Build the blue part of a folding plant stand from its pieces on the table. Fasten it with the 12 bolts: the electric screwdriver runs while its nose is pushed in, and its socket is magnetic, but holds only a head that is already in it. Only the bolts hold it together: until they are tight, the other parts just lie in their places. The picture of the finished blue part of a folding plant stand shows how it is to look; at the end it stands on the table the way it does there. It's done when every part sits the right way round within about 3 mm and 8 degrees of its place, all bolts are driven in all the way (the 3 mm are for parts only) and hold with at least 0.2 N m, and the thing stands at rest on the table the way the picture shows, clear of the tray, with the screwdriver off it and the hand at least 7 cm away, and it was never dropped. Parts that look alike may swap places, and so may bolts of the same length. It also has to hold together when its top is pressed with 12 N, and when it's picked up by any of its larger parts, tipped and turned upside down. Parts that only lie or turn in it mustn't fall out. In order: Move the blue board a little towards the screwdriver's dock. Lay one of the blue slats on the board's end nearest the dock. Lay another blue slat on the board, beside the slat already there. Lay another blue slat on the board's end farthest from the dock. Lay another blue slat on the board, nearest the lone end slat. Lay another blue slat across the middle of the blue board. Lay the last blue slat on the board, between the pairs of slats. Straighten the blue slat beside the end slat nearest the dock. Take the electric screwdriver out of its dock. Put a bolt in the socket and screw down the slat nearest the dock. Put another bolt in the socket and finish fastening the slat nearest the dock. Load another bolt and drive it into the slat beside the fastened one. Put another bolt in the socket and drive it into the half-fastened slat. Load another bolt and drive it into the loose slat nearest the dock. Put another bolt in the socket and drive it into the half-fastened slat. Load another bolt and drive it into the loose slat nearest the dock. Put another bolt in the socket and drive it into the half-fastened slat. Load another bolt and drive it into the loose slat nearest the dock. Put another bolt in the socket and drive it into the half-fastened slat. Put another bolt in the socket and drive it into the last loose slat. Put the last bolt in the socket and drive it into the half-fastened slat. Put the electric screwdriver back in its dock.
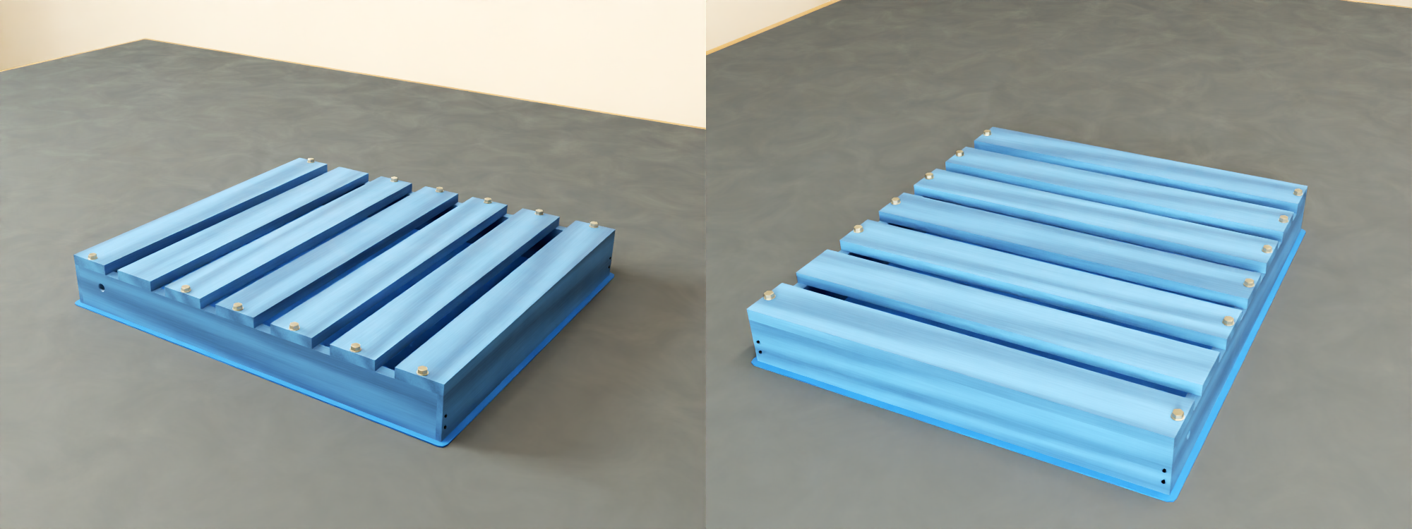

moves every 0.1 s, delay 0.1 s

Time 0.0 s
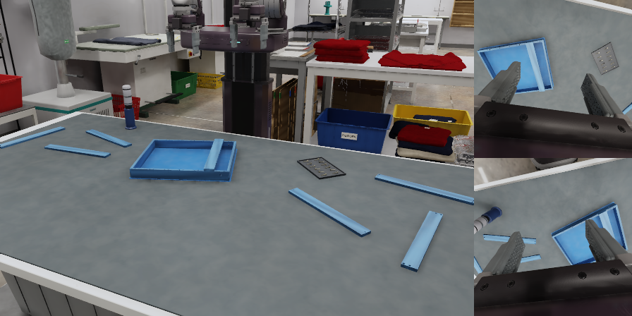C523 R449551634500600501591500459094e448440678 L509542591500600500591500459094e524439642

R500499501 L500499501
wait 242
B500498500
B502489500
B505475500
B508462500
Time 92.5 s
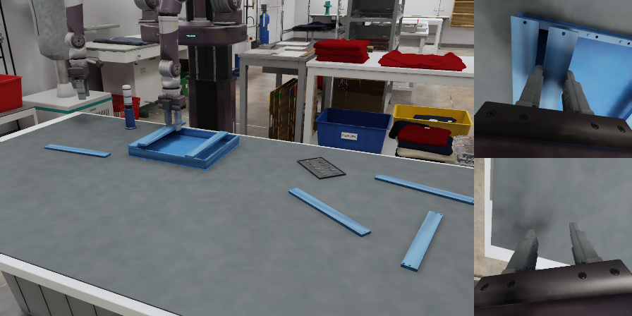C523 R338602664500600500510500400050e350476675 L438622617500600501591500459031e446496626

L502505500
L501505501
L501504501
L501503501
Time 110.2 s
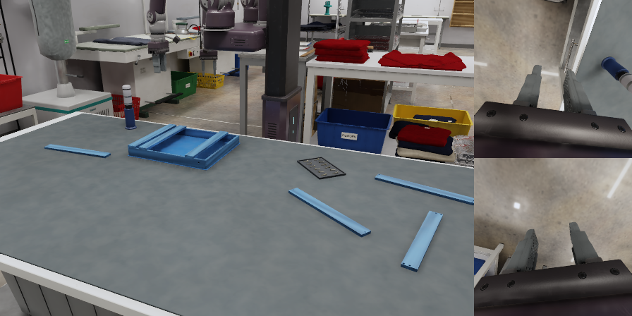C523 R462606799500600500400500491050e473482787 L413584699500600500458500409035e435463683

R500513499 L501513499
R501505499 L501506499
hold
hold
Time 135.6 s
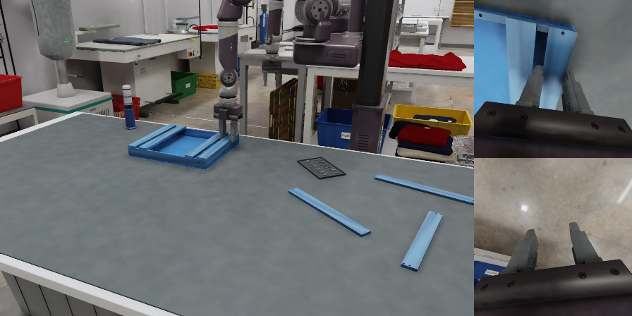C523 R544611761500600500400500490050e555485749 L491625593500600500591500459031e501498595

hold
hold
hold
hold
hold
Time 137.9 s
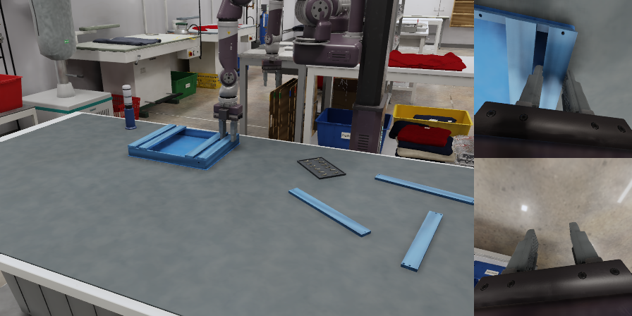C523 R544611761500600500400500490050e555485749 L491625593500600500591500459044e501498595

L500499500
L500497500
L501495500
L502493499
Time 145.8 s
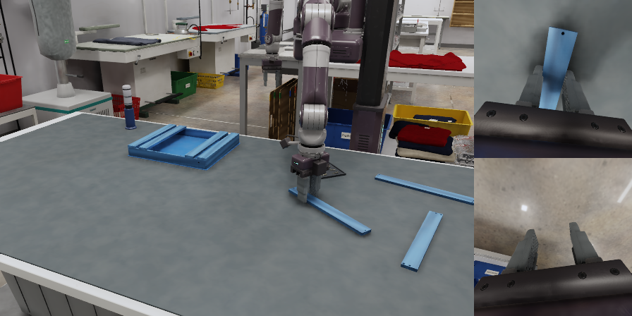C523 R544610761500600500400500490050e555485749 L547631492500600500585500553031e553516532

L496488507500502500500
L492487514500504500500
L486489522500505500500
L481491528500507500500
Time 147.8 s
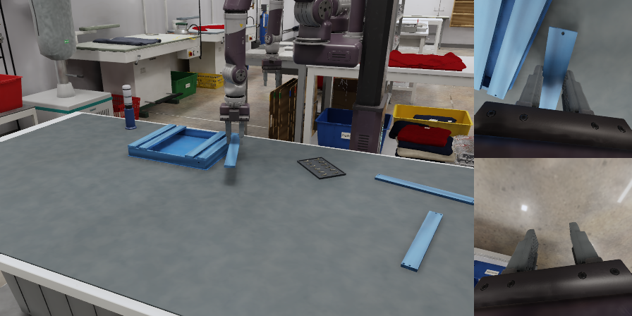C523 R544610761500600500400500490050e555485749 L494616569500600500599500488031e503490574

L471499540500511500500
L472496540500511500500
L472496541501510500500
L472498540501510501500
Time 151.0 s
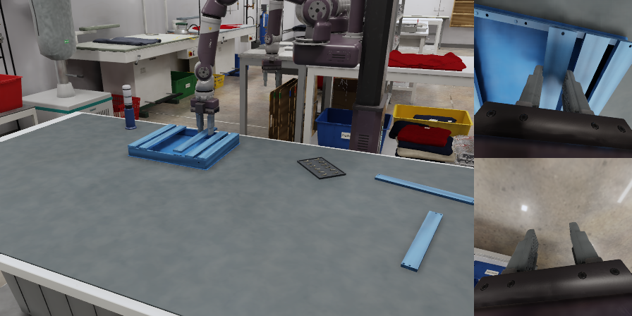C523 R544611761500600500400500490050e555485749 L470622603500600500591500460031e491498604

L501503500500501501500
L501503500
L501502500500500500500
L500501500
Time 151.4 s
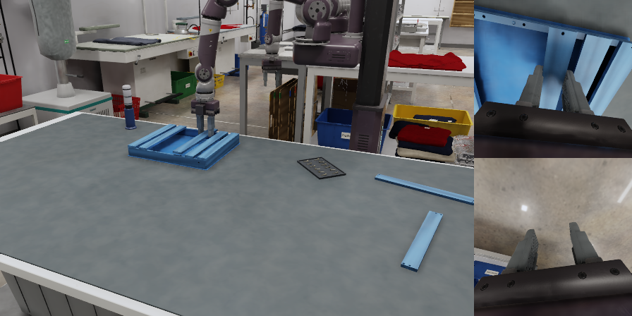C523 R544611761500600500400500490050e555485749 L470623603500600500591500459031e491499604

L500502500
L501502500
hold
L501500500
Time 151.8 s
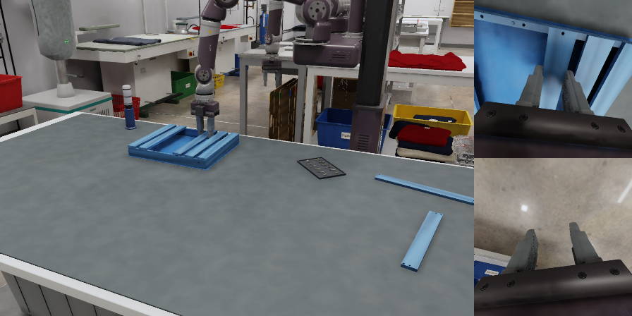C523 R544611761500600500400500490050e555485749 L470624603500600500591500459031e490500604

hold
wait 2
L500500500500501500500
hold
hold
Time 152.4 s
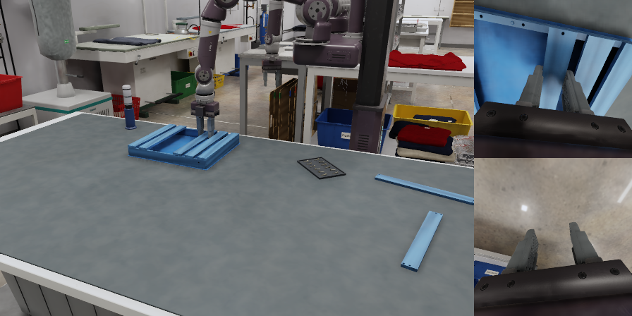C523 R544611761500600500400500490050e555485749 L470624603500600500591500459031e490500604

L501500500
hold
hold
L501500500500500500500
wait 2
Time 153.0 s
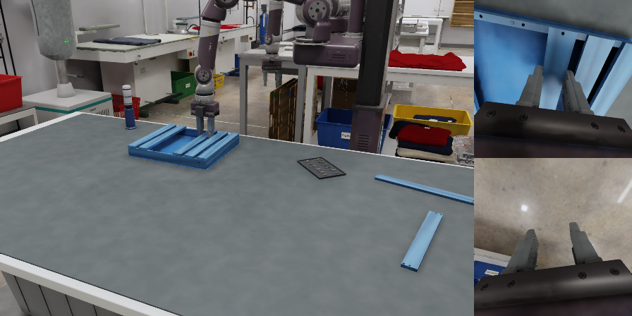C523 R544611761500600500400500490050e555485749 L470624603500600500591500459031e490500604

hold
hold
hold
hold
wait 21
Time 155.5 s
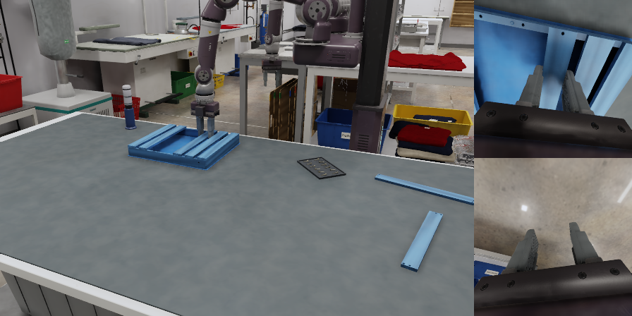C523 R544611761500600500400500490050e555485749 L470624603500600500591500459031e490500604

hold
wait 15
L501499500501500500514
L501499500501500500504
hold
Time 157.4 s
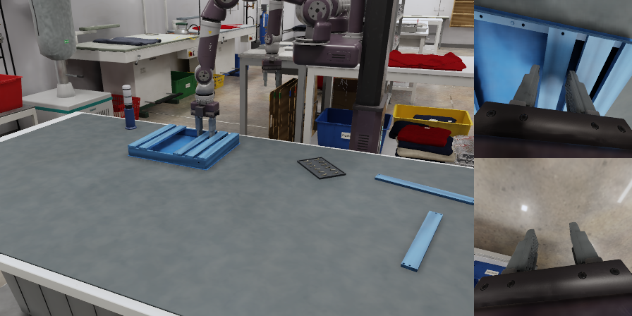C523 R544611761500600500400500490050e555485749 L469624603500600500591500459043e490500604

hold
L501497499
L500495499
L500492500
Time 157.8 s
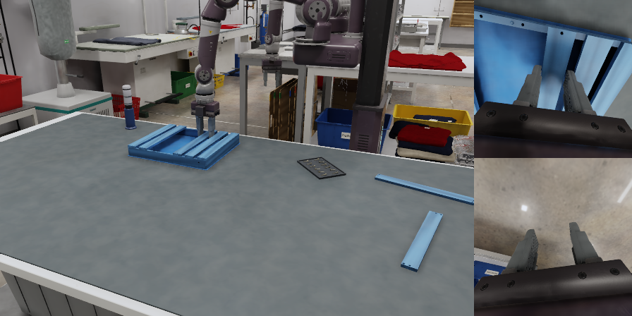C523 R544611761500600500400500490050e555485749 L470624603500600500591500459035e490500604

L500489500
L501487500
L501487500
L501488500
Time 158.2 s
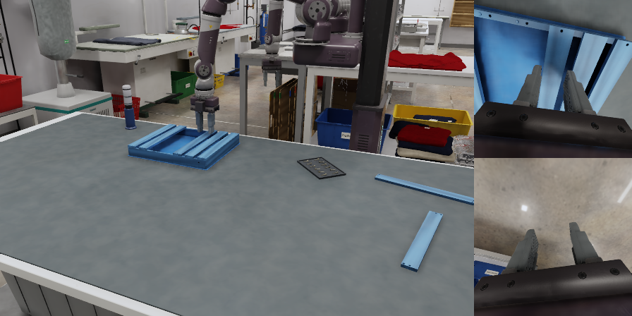C523 R544611761500600500400500490050e555485749 L470619603500600500591500459035e492495604

L501490500
L501493500
hold
hold
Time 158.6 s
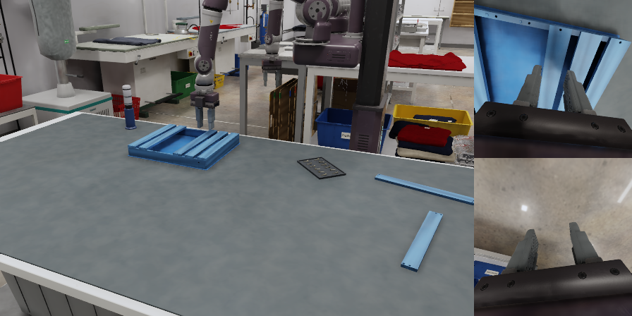C523 R544611761500600500400500490050e555485749 L470616603500600500591500459035e492492604

L501499499
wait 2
B498500500
B490500500
B478500500
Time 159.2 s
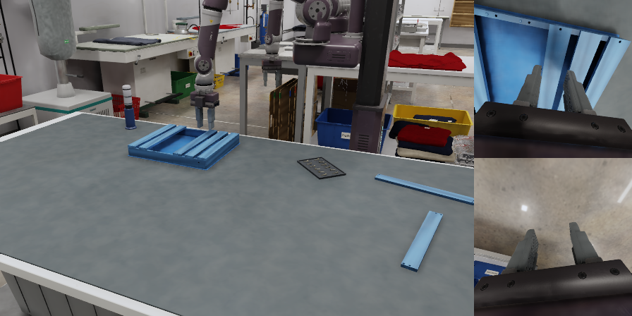C523 R544611761500600500400500490050e557485748 L470616602500600500591500459035e494492603

L504498499500500501500 B466500500
B455500500
B447500500
B441500500
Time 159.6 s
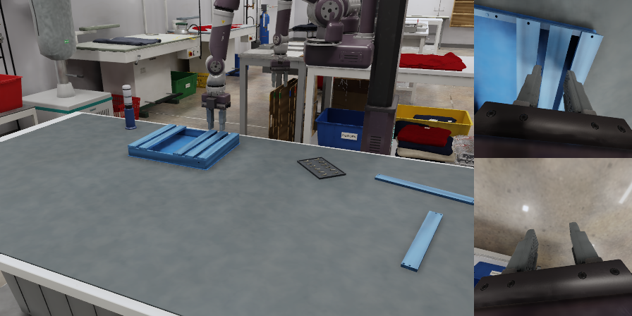C523 R560610754500600500400500490050e575485740 L486616596500600500591500459035e511492596

B438500500
B438500500
B439501501
B443501501
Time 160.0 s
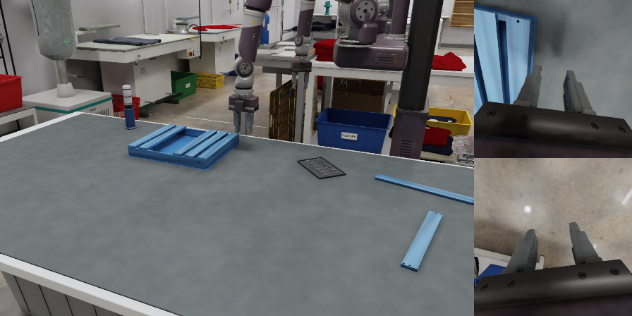C523 R585611743500600500400500490050e599485729 L511615584500600500591500459035e536492584

B449500500
L499500500 B458500500
B469500500
B480500500
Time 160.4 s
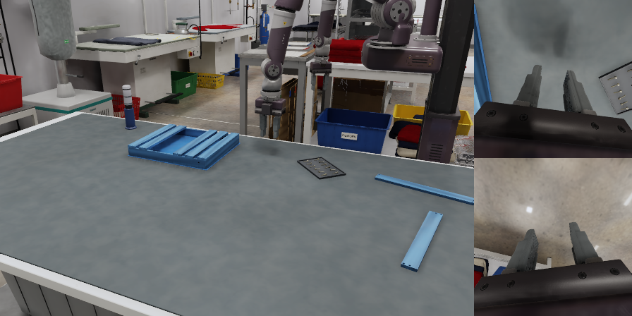C523 R604610734500600500401500490050e616486721 L531615575499600500591501459035e554492577

B491500500
hold
hold
hold
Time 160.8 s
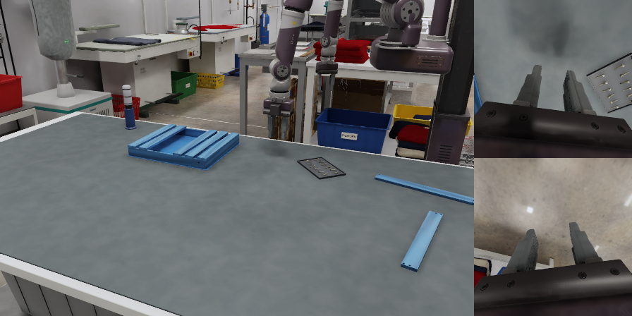C523 R607611733500600500401500490050e619486720 L533616574500600500591500459035e556492576

hold
hold
hold
hold
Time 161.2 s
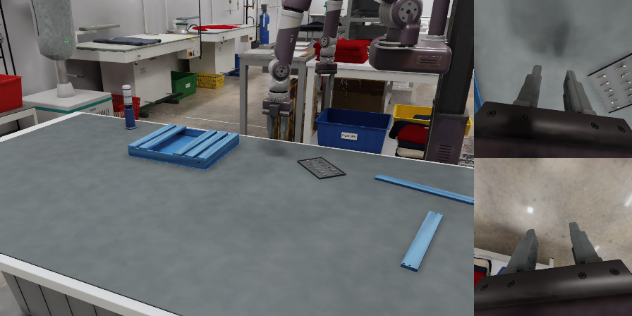C523 R607610732500600500401500490050e619485720 L533615574500600500591500459035e556492575

hold
hold
hold
hold
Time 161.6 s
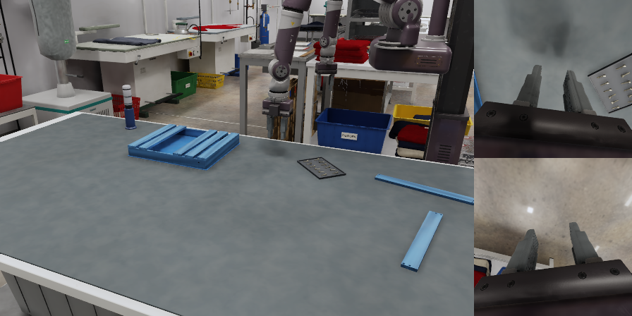C523 R607611733500600500401500490050e619485720 L533616574500600500591500459035e556492576

hold
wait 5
L502499498
L505499494
L509500489500501500514
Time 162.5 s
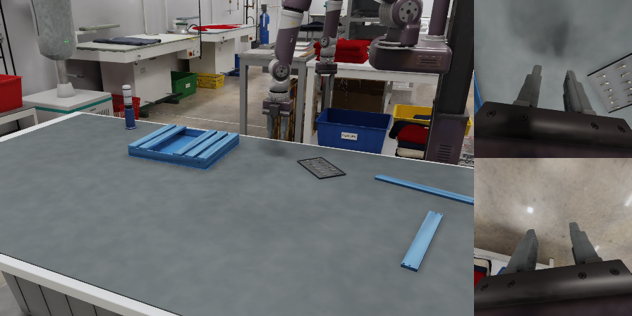C523 R607611733500600500401500490050e619485720 L534616573500600500591500459035e556492575

L514501482
L519501475500501500500
L524501469500502500500
L527501465
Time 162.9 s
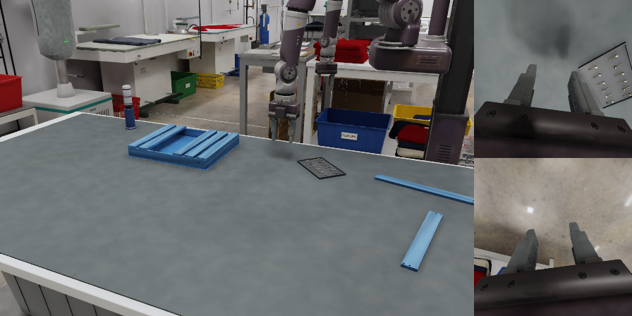C523 R607611733500600500401500490050e619485720 L539616566500600500591500458049e557491569

L528501463500502500500
L528501462500502500500
L529501461499502500500
L529501461499502500500
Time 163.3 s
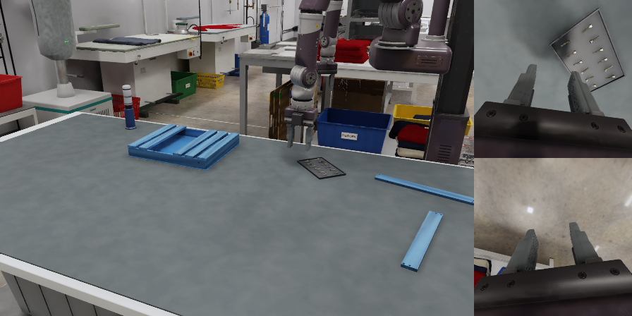C523 R607611732500600500401500490050e619485720 L552617548500600501589501455049e565491551

L530502462500502500500
L530502462500502500500
L530501462500502500500
L529501462500502500500e529503471
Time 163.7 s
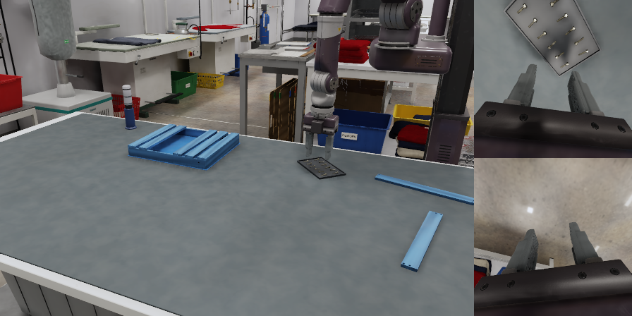C523 R607611732500600500401500490050e619486720 L565618531500600500588500452049e575492535

L529501461500502500500
L529500461
L529500460500502500500
L529502461
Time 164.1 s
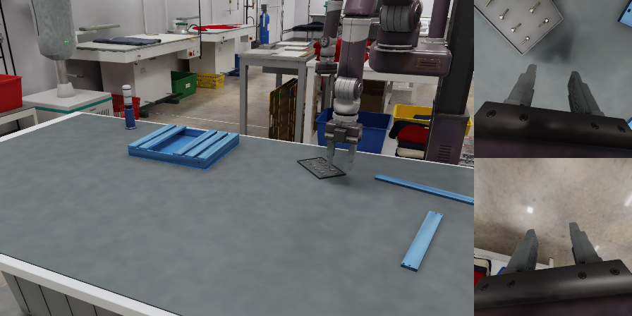C523 R607610732500600500401500490050e619486720 L577619513500600500586500449049e588493523

L528501461500502499500
L528501462499502499500
L529501462499502500500
L529501460499502500500
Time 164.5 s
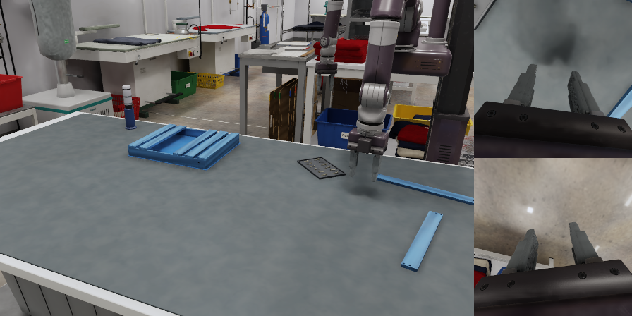C523 R607611732500600500401500490050e619486720 L590620496500600501585500447049e600496514

L529502461499502499500
L529502461499502499500
L529501461
L529500462499502500500
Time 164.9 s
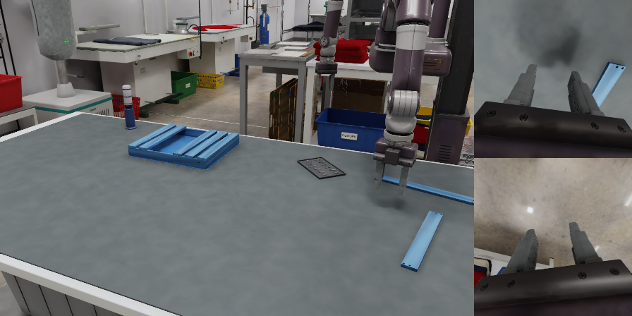C523 R607610732500600500401500490050e619486720 L602621479500600500583500444049e611502508

L528501463
L525503467500502499500
L520506473
L515508480
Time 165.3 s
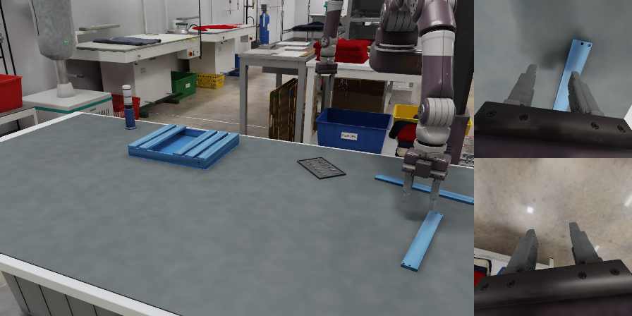C523 R607610732500600500401500490050e619486720 L614622464500600501581500442049e619510504

L510508486
L506507493499501500500
L502505498
L500503500
